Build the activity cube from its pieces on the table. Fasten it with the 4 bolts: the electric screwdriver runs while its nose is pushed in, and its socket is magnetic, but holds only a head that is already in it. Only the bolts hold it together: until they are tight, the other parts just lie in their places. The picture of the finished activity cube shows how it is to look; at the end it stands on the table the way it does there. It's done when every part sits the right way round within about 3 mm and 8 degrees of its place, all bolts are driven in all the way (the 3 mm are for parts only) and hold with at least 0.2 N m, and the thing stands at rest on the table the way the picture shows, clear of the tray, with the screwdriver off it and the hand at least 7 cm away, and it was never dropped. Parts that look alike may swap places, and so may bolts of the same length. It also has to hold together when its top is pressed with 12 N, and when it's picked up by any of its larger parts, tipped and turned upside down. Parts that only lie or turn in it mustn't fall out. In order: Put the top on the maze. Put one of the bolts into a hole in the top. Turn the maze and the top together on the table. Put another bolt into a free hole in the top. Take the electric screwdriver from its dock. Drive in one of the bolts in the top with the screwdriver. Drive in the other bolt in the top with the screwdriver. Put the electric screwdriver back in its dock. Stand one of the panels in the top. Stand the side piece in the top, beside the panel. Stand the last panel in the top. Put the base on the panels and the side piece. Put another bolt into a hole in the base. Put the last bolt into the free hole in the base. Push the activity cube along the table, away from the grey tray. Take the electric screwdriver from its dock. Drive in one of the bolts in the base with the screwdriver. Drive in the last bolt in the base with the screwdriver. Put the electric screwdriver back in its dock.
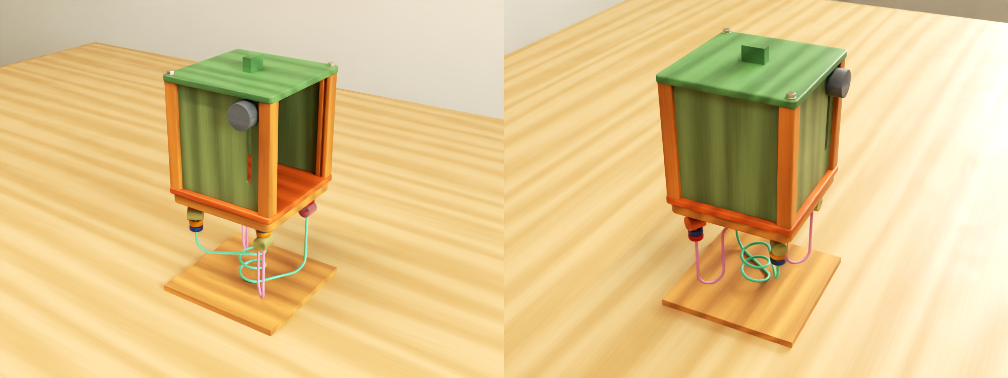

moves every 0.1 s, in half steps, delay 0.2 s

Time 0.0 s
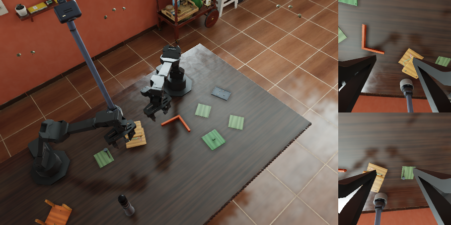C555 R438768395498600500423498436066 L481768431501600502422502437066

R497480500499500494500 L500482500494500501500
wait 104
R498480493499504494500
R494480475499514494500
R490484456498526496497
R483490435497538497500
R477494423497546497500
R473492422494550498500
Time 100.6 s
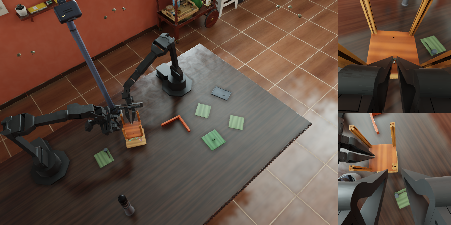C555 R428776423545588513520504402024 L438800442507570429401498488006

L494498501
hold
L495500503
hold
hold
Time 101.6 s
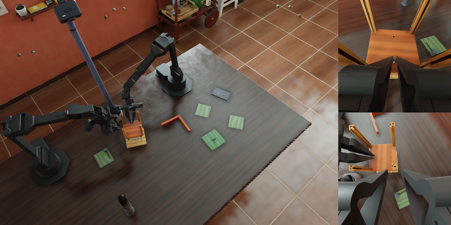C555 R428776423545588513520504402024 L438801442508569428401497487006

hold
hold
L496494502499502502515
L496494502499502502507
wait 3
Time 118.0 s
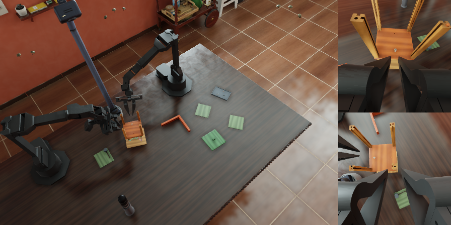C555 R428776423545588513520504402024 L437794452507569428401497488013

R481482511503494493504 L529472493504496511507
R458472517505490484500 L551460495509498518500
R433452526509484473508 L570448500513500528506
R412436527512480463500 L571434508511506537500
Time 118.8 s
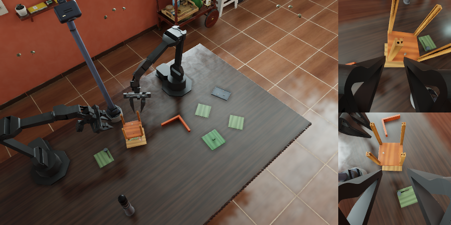C555 R414769426558578522531504405047 L450786453492575435402480490033

R433470497512488469500 L526418436463498540503
R456478498509494479500 L524414422458496536500
L525410412455496533500
L524410406455498530500
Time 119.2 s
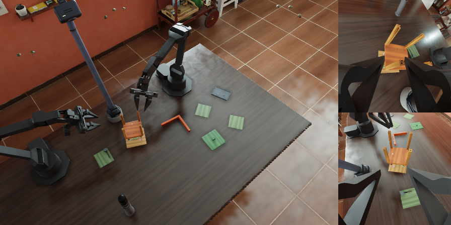C555 R401764426569564532539504408050 L454776446476563426409459495036

L525414402455500530500
L521420404456506532500
L516428410459514531500
L510442424466524529500
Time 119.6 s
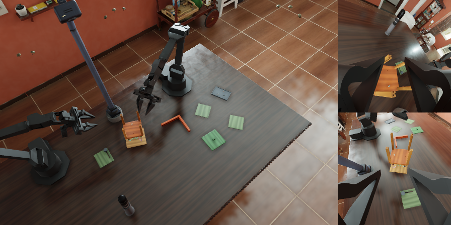C555 R399764426571562533540504408050 L458767434470544415416446502036

L505458437475532528500
L501476454483540525500
L500492472492546522500
L500504490501546521500
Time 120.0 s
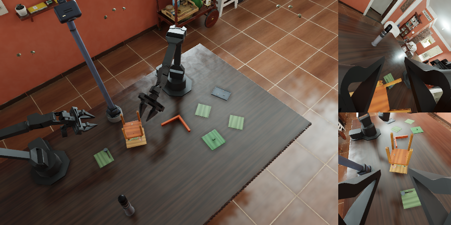C555 R399764426571562533540504408050 L460760420454521414429432521036

L505514504508546519500
L506522515512544517500
L509530520517542517500
L513534526522540515500
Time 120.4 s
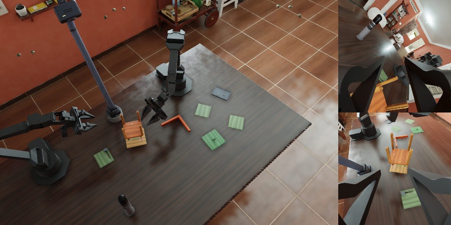C555 R399764426571562533540504408050 L460764419432517429445424534036

L516540528524538514500
L518542532527536514500
L518546535529534515500
L514550540530532517500
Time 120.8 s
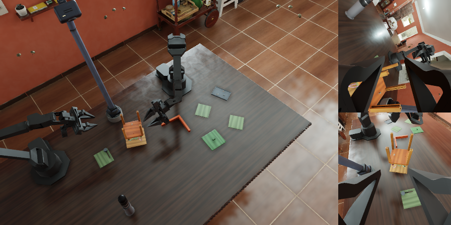C555 R399764426571562533540504408050 L462773423417520448459415533036

L508556545533532519500
L493568543532530524500
L478580544529526528500
L470588540525518533500
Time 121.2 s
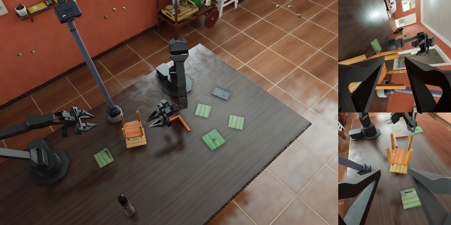C555 R399764426571562533540504408050 L463782429409520465471407523036

L470588535522512536500
L473574527521506532500
L482554519516502525500
L491530511507500516500
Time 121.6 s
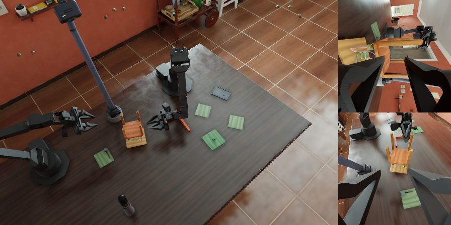C555 R399764426571562533540504408050 L460798436403508479490401509036

hold
hold
hold
hold
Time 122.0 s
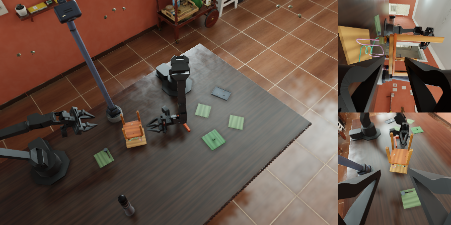C555 R399764426571562533540504408050 L459805438402501480498400503036

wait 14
L496492499
L484494497
L470496496496502502500
L457496493
L451494491
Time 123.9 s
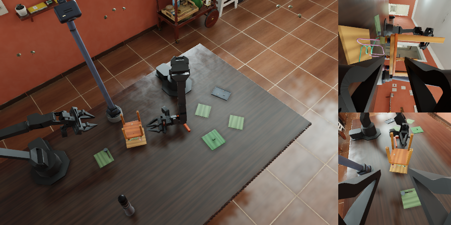C555 R399764426571563533540504408050 L458805438402501479499400503036

L452490487
L456488485
L463486483
L470486483496498502500
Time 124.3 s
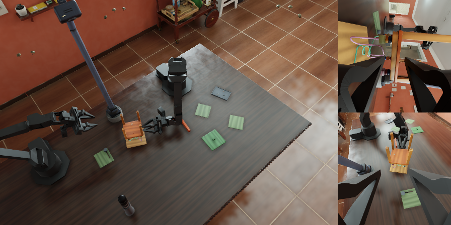C555 R399764426571563533540504408050 L450806437402501481499400502036

L483486483
hold
hold
hold
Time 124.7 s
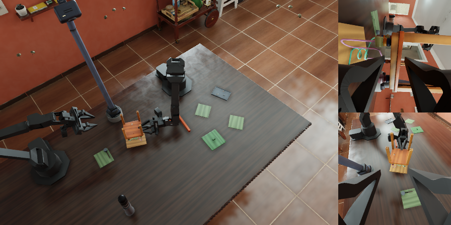C555 R399764426571563533540504408050 L447806436402501480499400503036

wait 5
L499488492496498502464
hold
hold
hold
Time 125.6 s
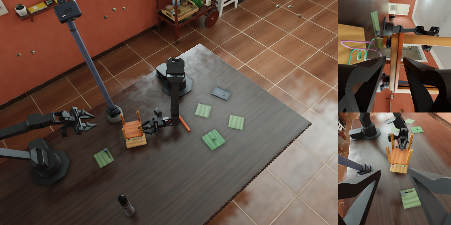C555 R399764426571563533540504408050 L447806436402501479499400503022

hold
hold
hold
hold
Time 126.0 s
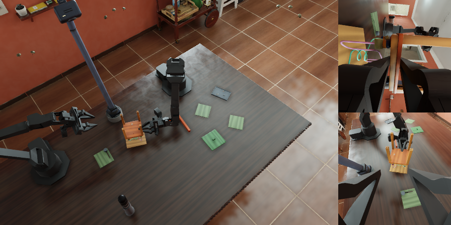C555 R399764426571563533540504408050 L447806436402500479499400503014

hold
hold
hold
hold
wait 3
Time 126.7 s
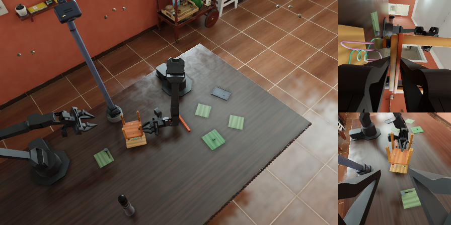C555 R399764426571563533540504408050 L447806436402500479499400503014

hold
hold
hold
hold
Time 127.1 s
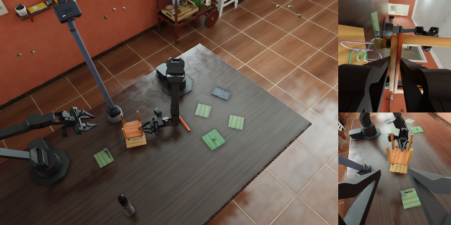C555 R399764426571563533540504408050 L447806436402500479499400503014

hold
hold
hold
hold
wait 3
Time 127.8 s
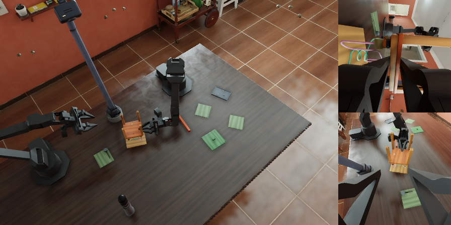C555 R399764426571563533540504408050 L447806436402500479499400503014

hold
hold
hold
hold
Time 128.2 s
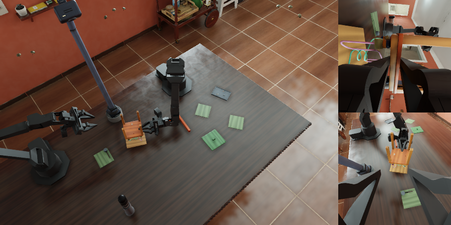C555 R399764426571563533540504408050 L447806436402500479499400503014

hold
hold
hold
hold
hold
